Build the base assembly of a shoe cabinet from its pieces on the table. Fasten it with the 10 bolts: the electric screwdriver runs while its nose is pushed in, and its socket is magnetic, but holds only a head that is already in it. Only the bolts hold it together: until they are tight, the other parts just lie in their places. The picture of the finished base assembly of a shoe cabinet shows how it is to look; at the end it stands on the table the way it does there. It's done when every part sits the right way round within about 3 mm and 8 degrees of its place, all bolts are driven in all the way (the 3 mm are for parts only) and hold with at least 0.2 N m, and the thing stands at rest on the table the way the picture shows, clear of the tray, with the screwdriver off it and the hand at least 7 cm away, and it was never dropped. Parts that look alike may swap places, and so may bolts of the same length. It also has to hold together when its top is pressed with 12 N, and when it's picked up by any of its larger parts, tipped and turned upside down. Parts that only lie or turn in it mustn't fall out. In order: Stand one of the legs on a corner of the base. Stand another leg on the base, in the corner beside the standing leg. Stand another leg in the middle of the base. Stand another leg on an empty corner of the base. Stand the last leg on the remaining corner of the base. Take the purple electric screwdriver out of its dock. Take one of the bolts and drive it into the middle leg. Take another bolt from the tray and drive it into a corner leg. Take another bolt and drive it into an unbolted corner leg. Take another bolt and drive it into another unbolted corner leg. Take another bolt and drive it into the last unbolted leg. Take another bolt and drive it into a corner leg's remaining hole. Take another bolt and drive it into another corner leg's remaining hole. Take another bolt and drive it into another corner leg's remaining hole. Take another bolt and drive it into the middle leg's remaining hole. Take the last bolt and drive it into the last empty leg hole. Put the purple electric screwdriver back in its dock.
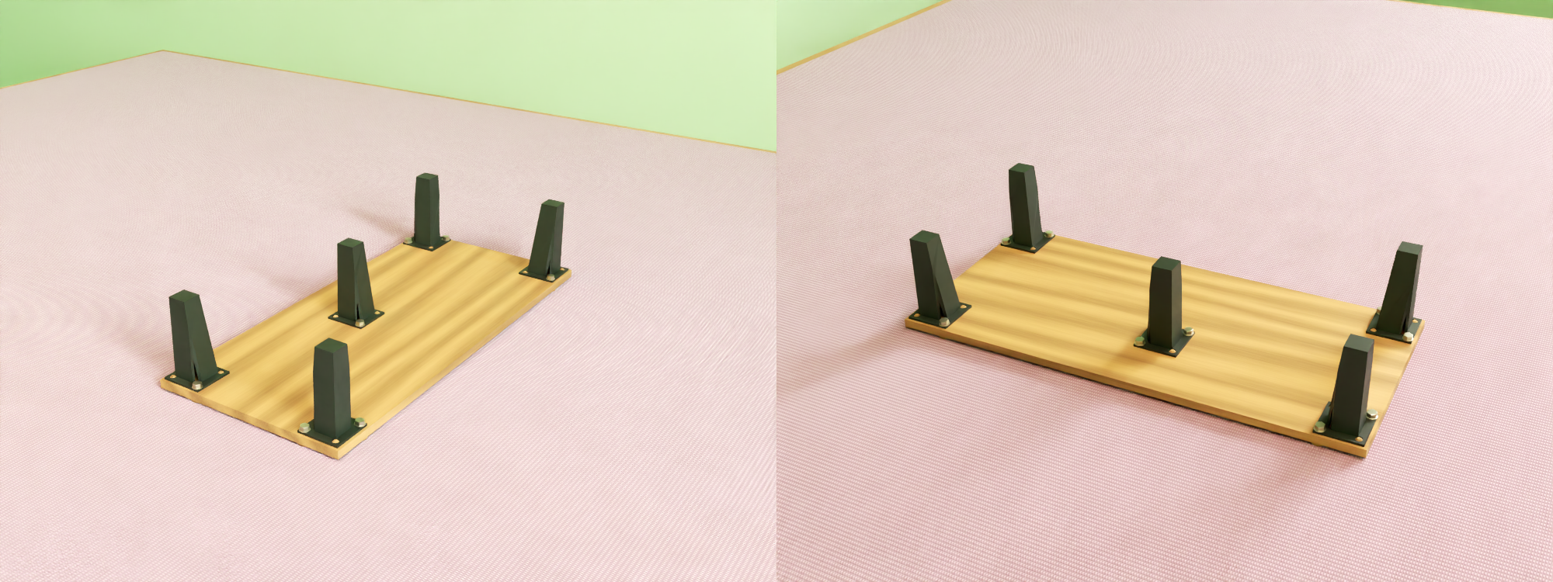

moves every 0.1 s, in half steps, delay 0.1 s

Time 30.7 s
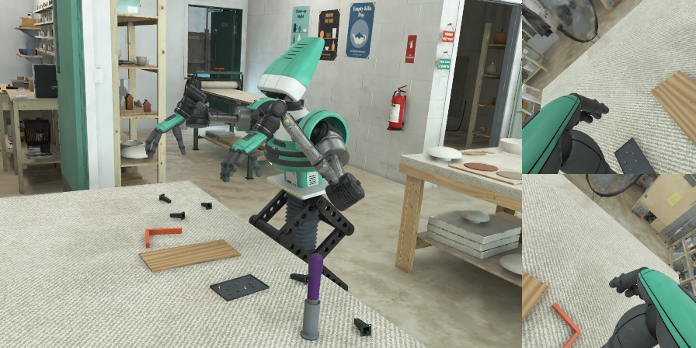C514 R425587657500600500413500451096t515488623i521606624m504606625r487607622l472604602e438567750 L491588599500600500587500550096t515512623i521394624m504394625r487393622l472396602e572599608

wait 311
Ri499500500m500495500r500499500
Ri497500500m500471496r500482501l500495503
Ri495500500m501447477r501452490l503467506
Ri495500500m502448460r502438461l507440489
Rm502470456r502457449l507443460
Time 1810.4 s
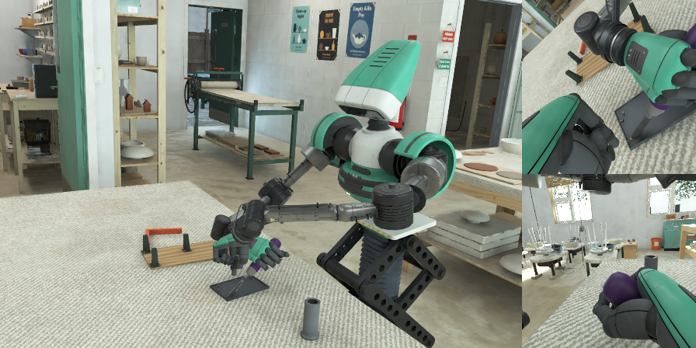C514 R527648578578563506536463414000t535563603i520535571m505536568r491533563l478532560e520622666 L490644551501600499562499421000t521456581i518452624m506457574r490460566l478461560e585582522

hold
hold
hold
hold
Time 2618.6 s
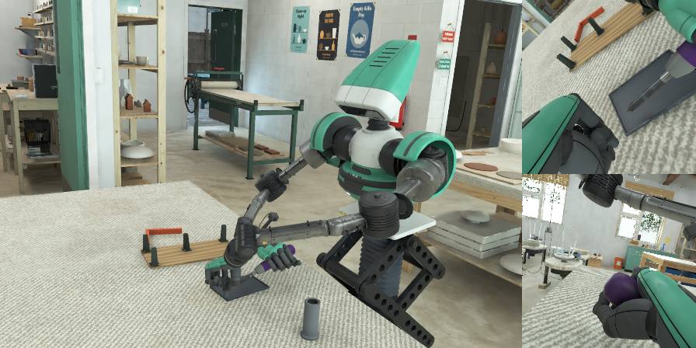C514 R535653574565570471523445420000t535563603i520535571m505536568r491533563l478532559e517620686 L486658547500600499561499421000t521456581i517452625m506457574r490460566l478461560e579590529

hold
hold
hold
hold
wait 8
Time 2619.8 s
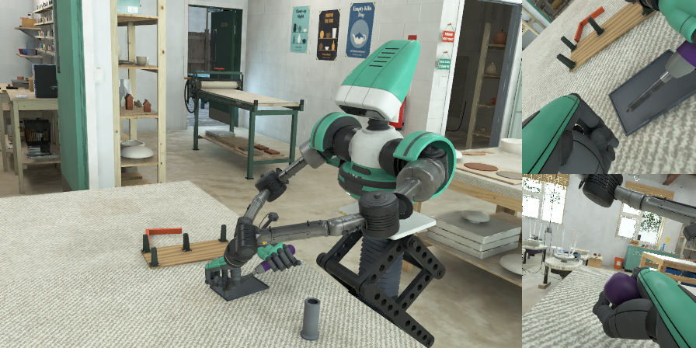C514 R535653574565570471523445420000t535563603i520535571m505536568r491533563l478532559e517620686 L486658547500600499561499421000t521456581i517452625m506457574r490460566l478461560e579590529

hold
hold
hold
hold
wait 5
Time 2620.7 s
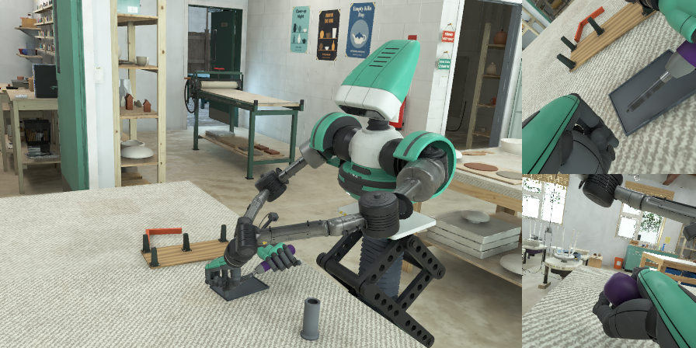C514 R535653574565570471523445420000t535563603i520535571m505536568r491533563l478532559e517620686 L486658547500600499561499421000t521456581i517452625m506457574r490460566l478461560e579590529

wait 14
Ri502510483
hold
hold
hold
hold
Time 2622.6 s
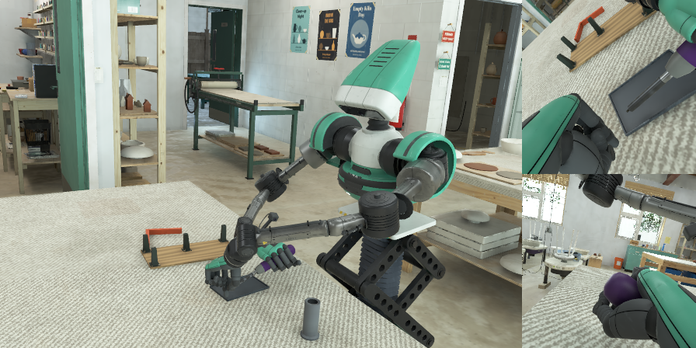C514 R535653574565570471523445420000t536563603i520535571m505536568r491533563l478532559e517620686 L486658547500600499561499421000t521456581i517452625m506457574r490460566l478461560e579590529

hold
Rm501510490
hold
hold
hold
hold
Rm501509489
hold
hold
Rr498512493
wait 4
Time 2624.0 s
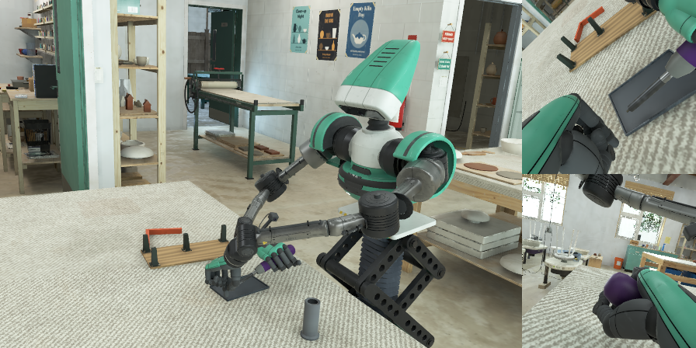C514 R535653574565570471523445420000t535563603i520535571m505536568r490533563l478532560e517620686 L486658547500600499561499421000t521456581i517452625m506457574r490460566l478461560e579590529

Rr499511492
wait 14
Rm501509488
Rl500510489
hold
hold
hold
hold
hold
Ri501510484m501509489
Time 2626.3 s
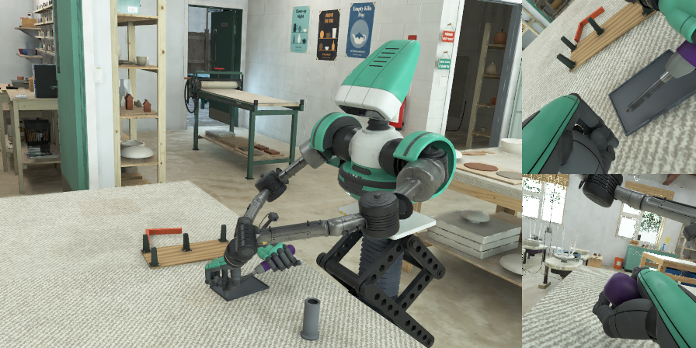C514 R535653574565570471523445420000t535563603i520535571m505536568r491533563l478532559e517620686 L486658547500600499561499421000t521456581i517452625m506457574r490460566l478461560e579590529

hold
hold
hold
Rr499511492
Ri502510484
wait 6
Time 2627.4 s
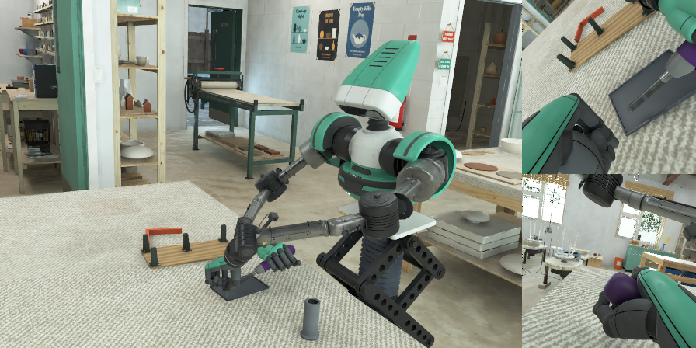C514 R535653574565570471523445420000t535563603i520535571m505536568r491533562l478532559e517620686 L486658547500600499561499421000t521456581i517452625m506457574r490460566l478461560e579590529

hold
hold
hold
Rm502509489r499512493
hold
Rl500510490
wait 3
Rm501509489
Rr499511492
hold
hold
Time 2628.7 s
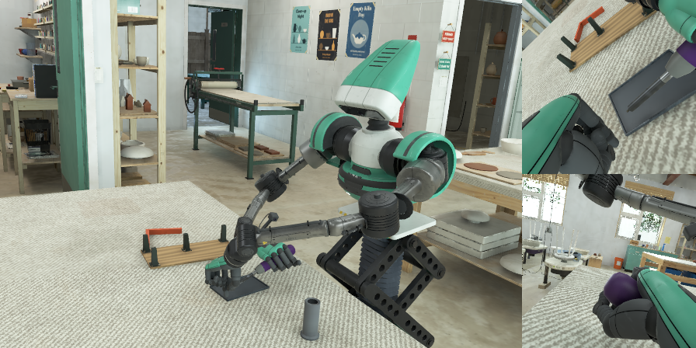C514 R535653574565570471523445420000t535563603i520535571m506536568r491533563l478532559e517620686 L486658547500600499561499421000t521456581i517452625m506457574r490460566l478461560e579590529

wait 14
Rr498511492
hold
Rl499510490
hold
hold
hold
hold
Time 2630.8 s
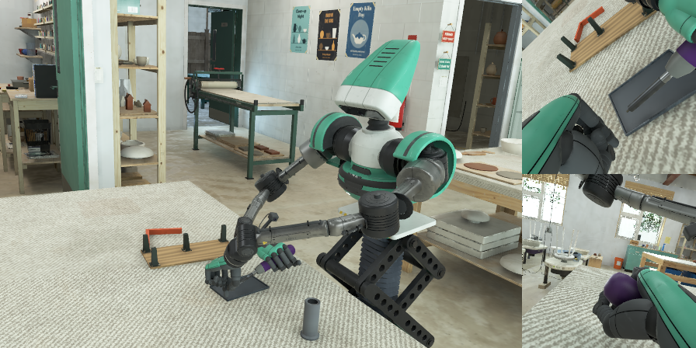C514 R535653574565570471523445420000t535563603i520535571m505536568r490533562l478532559e517620686 L486658547500600499561499421000t521456581i517452625m506457574r490460566l478461560e579590529

hold
hold
hold
Rr499512493l500510489
hold
hold
hold
hold
Rr499511492
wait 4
